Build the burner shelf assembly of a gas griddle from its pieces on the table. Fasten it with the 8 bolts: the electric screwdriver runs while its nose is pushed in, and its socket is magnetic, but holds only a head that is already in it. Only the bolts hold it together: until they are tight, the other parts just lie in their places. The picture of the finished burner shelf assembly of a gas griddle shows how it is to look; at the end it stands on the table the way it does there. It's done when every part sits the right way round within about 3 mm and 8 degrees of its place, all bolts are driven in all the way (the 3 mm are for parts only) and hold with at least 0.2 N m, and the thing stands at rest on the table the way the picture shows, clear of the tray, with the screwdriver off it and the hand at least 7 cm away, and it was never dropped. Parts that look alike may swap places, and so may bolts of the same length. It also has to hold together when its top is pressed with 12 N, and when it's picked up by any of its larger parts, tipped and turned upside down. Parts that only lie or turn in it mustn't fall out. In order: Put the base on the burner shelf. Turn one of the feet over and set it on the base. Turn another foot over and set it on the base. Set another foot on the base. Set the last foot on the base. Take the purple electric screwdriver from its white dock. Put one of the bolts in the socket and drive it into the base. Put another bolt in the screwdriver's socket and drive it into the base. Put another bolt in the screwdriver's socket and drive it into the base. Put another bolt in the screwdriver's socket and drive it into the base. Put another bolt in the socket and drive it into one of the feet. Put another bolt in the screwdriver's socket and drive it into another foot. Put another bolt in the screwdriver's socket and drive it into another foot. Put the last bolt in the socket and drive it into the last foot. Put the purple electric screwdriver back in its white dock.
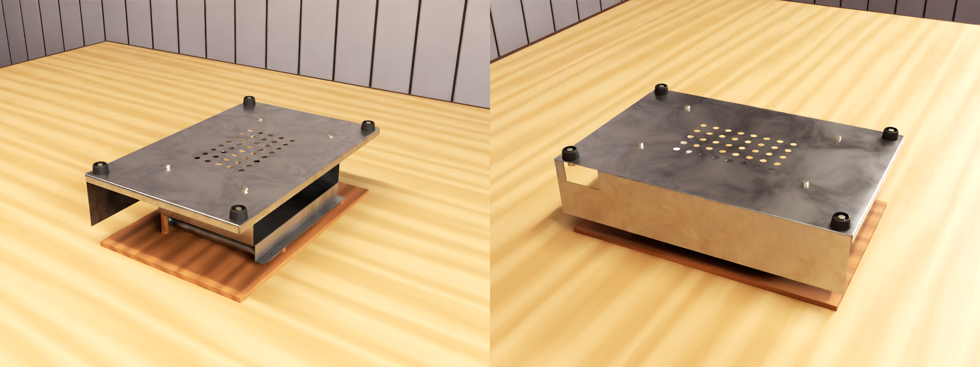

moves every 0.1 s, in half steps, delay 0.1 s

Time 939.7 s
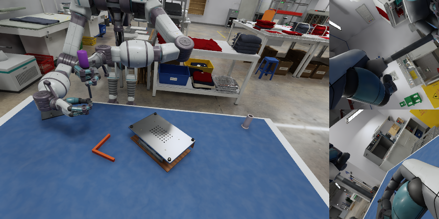C536 R419618409593500537537500407000t524549633i528565635m509554583e335618524 L430576396556502417583509556000t548426629i529453585m508453583e529565493

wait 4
Lm500489490
hold
hold
hold
Lm500490489
hold
hold
R499500504508508503500 L504502503502490500500
R497500506517518509500 L507506505502480500500
R495502507523524511500 L505510507502478502500
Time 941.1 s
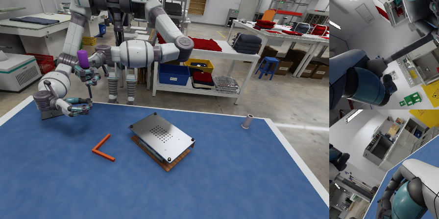C536 R419618409593500537537500407000t524549633i528564636m509554583e334618525 L431576396556502417582509556000t548426629i529453585m507453583e528565492

R495496507521524511500 L501510506502482502500e471512488
R497496506513516506500 L501506504
L502502500502496500500
Lm501490489
hold
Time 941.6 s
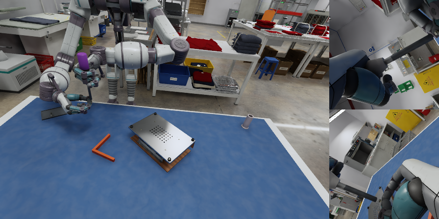C536 R419618410598503521520517404000t524549633i528564636m509554583e325620533 L432579397567503426574508567000t548426629i529453585m507453583e523568490

hold
hold
Lm500490489
hold
hold
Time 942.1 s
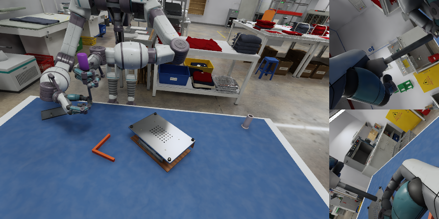C536 R419618410598503521520517404000t524549633i528564636m509554583e325620533 L432579397567503426574508567000t548426629i529453585m508453583e523568490

hold
hold
L500498502
Ri501498499
hold
hold
